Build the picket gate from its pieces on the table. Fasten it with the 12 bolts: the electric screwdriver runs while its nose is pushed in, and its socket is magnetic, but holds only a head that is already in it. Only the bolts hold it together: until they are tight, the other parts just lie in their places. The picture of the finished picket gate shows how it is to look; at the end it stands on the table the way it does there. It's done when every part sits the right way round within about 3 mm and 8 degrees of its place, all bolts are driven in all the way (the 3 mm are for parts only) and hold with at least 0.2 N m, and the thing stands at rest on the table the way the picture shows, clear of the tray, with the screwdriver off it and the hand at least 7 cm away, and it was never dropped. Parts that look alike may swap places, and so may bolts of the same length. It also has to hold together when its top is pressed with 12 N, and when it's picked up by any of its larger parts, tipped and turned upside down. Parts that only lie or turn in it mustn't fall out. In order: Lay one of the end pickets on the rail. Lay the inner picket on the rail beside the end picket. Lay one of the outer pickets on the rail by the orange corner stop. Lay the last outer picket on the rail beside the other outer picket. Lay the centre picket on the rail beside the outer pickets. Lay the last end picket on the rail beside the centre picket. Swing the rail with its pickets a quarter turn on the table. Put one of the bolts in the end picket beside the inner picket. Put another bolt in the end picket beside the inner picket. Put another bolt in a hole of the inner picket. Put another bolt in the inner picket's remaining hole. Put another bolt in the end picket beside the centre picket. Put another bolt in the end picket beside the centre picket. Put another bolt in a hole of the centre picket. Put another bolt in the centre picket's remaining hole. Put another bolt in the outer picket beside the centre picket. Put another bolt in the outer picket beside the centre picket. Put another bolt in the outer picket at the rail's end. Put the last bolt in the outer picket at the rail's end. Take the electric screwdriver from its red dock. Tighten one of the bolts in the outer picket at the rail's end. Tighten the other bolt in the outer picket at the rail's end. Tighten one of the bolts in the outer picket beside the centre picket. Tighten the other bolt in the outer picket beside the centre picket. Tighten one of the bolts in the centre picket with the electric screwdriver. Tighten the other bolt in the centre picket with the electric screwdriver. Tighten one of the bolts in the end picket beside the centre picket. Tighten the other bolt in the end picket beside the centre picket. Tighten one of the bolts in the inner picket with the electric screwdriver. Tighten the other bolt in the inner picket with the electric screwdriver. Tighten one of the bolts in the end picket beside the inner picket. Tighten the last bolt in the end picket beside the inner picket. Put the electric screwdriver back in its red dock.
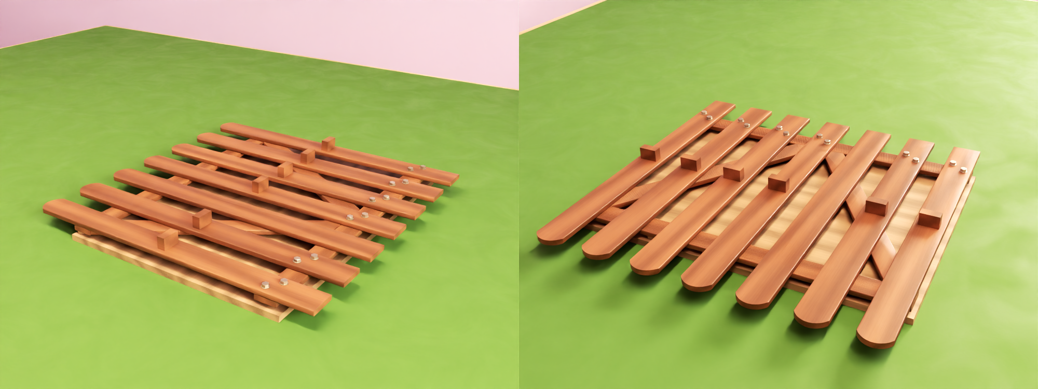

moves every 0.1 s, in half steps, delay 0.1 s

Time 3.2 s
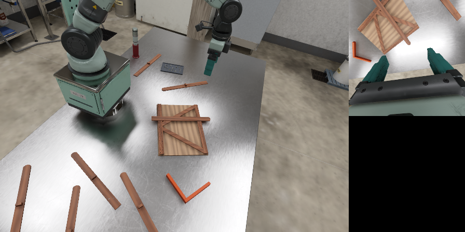C549 R552615419500600500537500593094e478523420

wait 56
R500500502500500500460
R497502510500504500460
R496510522500508500460
R494526539500514500460
R491546555500522500460
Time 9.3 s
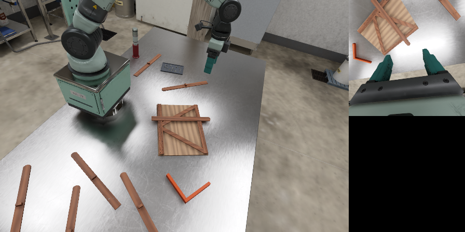C549 R552615421500600500539500592066e478523421

R487558568500526500500
R485564574500528500500
R486570578500528500500
R485572576500528500500
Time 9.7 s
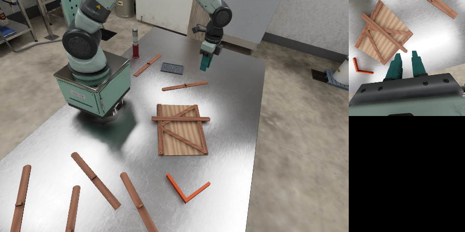C549 R550627435500600500555500584026e481525428

R489570573500528500500
R489574573500528500500
R489576571500528498500
R487576572502528498500
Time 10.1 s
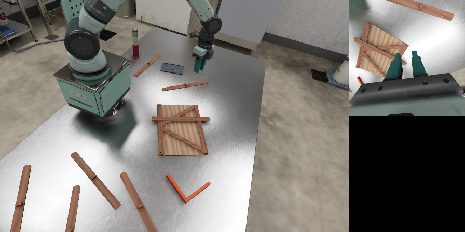C549 R547642450500600499571501571026e486531438

R487574570502526500500
R487578570500526500500
R485578570500526500500
R483580570500526500500
